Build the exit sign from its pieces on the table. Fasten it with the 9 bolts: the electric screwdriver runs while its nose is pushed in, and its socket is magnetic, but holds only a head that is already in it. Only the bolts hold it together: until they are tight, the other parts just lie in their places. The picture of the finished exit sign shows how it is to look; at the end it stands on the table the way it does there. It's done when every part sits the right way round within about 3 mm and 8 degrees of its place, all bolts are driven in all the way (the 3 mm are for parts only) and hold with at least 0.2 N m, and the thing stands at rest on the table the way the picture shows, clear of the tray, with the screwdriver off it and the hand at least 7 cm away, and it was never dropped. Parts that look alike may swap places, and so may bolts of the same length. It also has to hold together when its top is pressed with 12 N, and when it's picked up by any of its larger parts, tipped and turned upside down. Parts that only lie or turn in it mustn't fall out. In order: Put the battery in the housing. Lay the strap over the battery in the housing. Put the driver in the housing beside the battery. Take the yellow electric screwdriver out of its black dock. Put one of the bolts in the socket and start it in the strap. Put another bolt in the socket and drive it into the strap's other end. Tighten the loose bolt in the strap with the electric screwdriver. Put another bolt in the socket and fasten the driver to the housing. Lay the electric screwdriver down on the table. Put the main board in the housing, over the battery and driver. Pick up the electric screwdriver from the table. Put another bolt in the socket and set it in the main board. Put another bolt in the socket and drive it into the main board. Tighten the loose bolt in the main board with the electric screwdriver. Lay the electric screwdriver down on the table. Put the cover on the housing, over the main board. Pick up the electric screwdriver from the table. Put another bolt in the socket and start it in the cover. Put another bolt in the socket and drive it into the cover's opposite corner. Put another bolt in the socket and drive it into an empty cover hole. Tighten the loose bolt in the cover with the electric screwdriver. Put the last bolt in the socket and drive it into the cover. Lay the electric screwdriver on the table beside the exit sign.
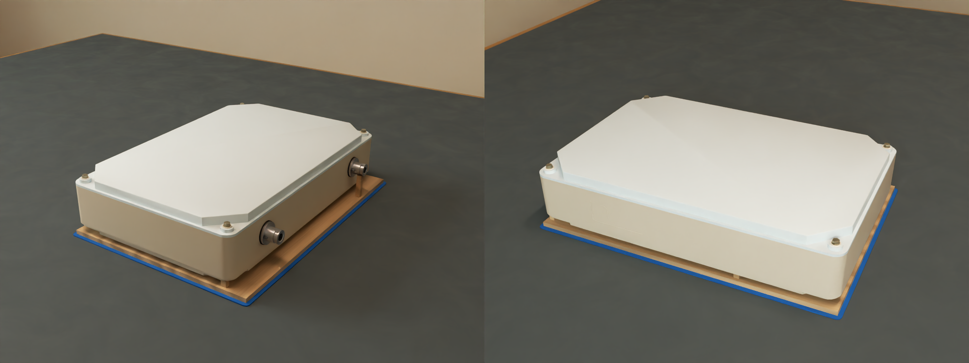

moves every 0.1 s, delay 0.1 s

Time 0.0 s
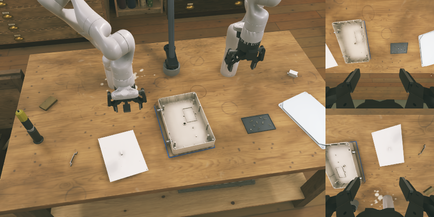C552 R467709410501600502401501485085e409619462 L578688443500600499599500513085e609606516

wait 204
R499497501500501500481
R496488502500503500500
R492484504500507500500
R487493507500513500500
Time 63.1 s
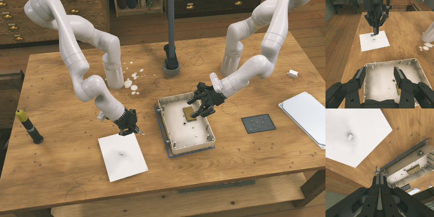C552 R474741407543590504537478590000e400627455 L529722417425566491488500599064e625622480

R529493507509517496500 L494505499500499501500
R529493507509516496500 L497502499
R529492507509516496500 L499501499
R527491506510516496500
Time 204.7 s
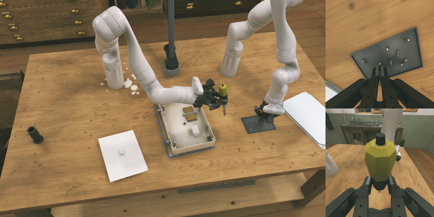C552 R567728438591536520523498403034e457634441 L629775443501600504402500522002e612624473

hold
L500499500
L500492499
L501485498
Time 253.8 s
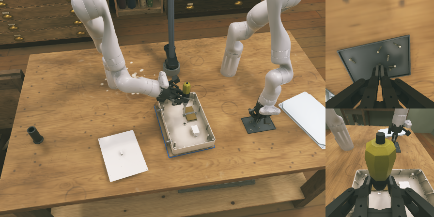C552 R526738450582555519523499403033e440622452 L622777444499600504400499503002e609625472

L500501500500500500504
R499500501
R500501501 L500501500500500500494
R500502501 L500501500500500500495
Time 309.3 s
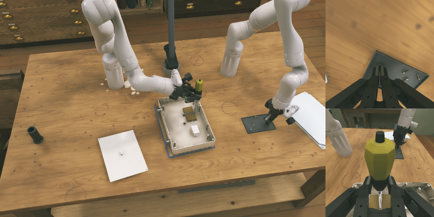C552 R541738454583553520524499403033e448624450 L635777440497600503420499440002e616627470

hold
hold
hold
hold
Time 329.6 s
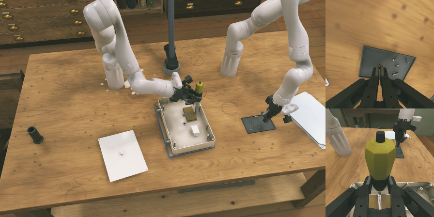C552 R541742454583552520524499403033e450627446 L629771440486599501409487460002e622624477

L483499501495516510500
L484499500495516509500
L485499499494516509500
L487498499493515509500
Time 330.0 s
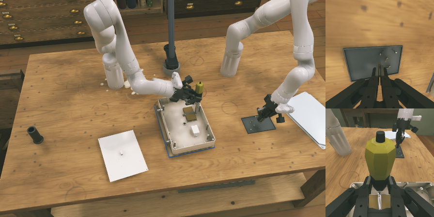C552 R542742454583552520524499403033e450627446 L622771440473596499405473485002e632625480

L487498500493515509500
L487499500492516509500
L487500500492515509500
L486499500492515509500
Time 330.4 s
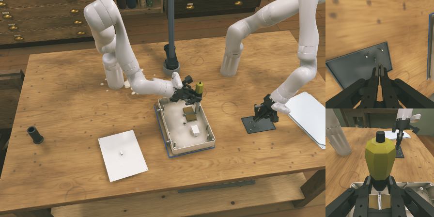C552 R542742454583552520524499403033e450627446 L617770440461592497408461511002e643628484

L485499500491515509500
R499503500 L486499500490514508500
L485500501490514508500
L484499501490514509500
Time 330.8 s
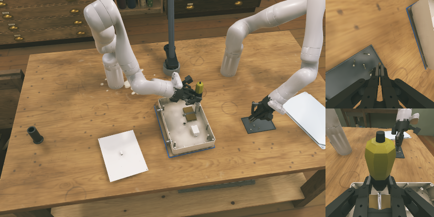C552 R541742454583552520524499403033e450627446 L610770439449586495419454536002e654633487

L485499501489514509500
L486499501489513508500
L486499501488513508500
L486499500488513508500
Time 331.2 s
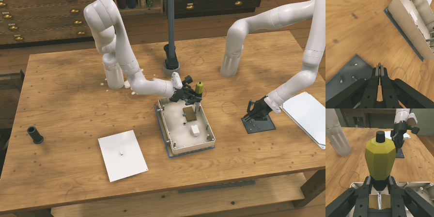C552 R541742454583552520524499403033e450627446 L603769440438578493434453558002e665641490

L486500500488512508500
R499504500 L485500500487512507500
L486499500486511507500
L485498500486511508500
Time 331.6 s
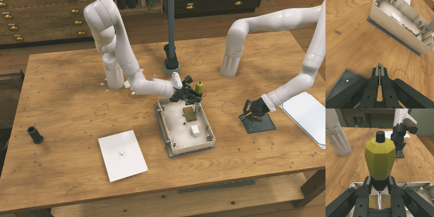C552 R541742454583552520524499403033e450627446 L597769439429570492451460578002e676652494

L485499500486511508500
L485499499486510507500
L486499499486510507500e517530504
L486499500485509507500
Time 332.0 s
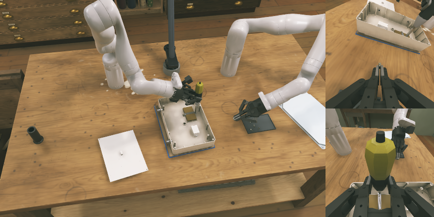C552 R541742454583552520524499403033e450628446 L590768439420560490468474591002e686665497

L486499500485509507500
L487498500486508506500
L489498500488506505500
L492499501491504504500
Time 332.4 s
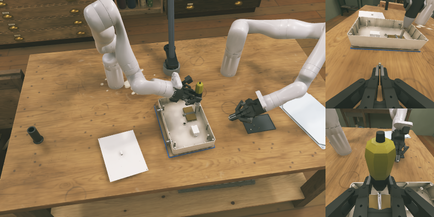C552 R541742454583552520524499403033e450628446 L584767439414550489482492598002e692679499

L494500501494503503500
L496500500496502502500
hold
L499500500499500501500
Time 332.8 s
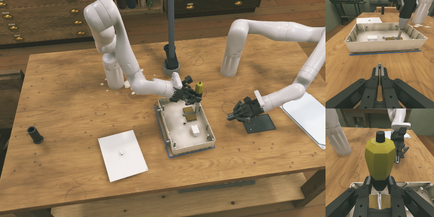C552 R541742454583552520524499403033e450628446 L582767439412545488486500599002e695686500

hold
hold
hold
hold
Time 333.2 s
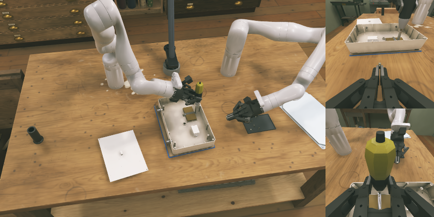C552 R541742454583552520524499403033e450628446 L582767439411545488486500599002e695688501

hold
hold
R500503500
R499500500
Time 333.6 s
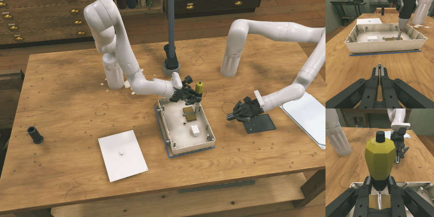C552 R541742454583552520524499403033e450628446 L582767439411545488486500599002e695687501

R499497500
R499495500
R499491500
R500477501
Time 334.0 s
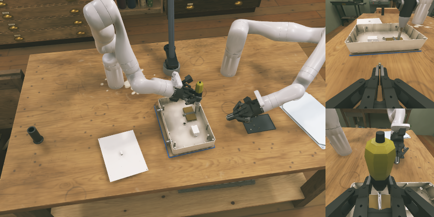C552 R541741454583553520524499403032e450627447 L582767439411545488486500599002e695687501

R500460501
R495456500
R487461497
R474484493 L500500500500501499500
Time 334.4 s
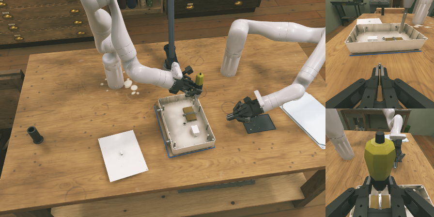C552 R540726454582554519524499403032e445617460 L582767439411544488486500599002e695688501

R465509491
R469524492
R481526495
R491522498
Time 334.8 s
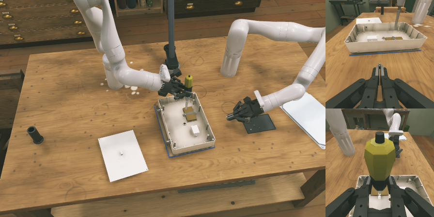C552 R527730451582553520524499403032e439616461 L582767439412545488487500599002e695687500

R496516498
R500510500
R501507501
R501504500
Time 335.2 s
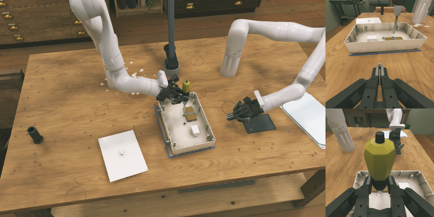C552 R526737450582553520524499403032e439621452 L582767439412545489487500599002e695687500

R500502500
R499501500
hold
hold
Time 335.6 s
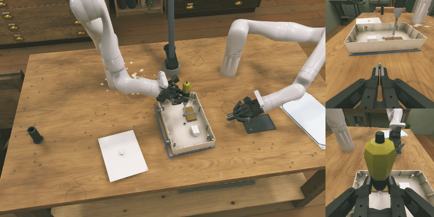C552 R526738450582553520524499403032e439622451 L582767439412545489487500599002e695687500

R500499500
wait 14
R500503500
R500506501
R500506501
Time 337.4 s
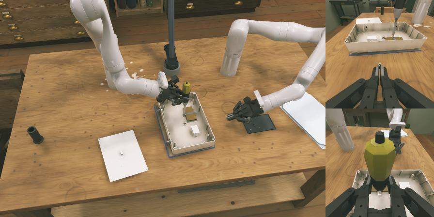C552 R526739450582553520524499403032e439623450 L582767439412545489487500599002e695687500

R501503500
R501502499
R500502500
R499502500
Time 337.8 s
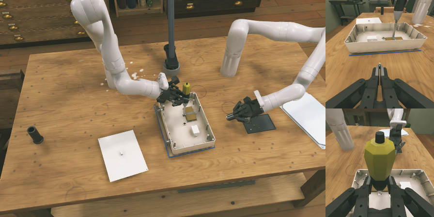C552 R526740450582553520524499403032e440624449 L582767439412545489487500599002e695687500

R499503500
hold
hold
hold
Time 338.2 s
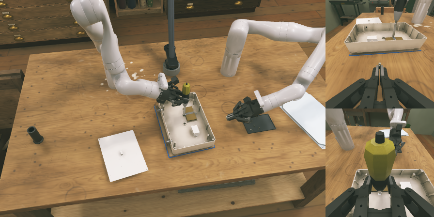C552 R526740450582553520524498403032e440624448 L582767439412545489487500599002e695687500

hold
R500502500
hold
R500503500
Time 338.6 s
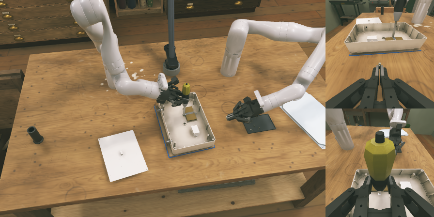C552 R526741450582553520524498403032e440625448 L582767439412545489487500599002e695687500

hold
hold
hold
hold
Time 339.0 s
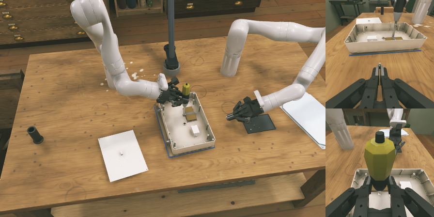C552 R526741450582553520524498403032e440625448 L582767439412545489487500599002e695687500

hold
hold
hold
Re509501500
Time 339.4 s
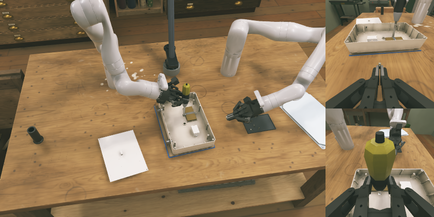C552 R526741450582553520524499403032e440625447 L582767439412545489487500599002e695687500

R500503500e509501500
hold
hold
hold
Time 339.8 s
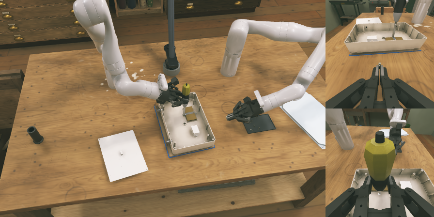C552 R526741450583553520524499403032e442625448 L582767439412545489487500599002e695687500

hold
hold
R500503501
hold
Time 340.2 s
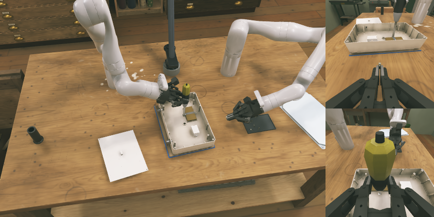C552 R526741450582553520524499403032e442625448 L582767439412545489487500599002e695687500

hold
R500502500
hold
R500503500
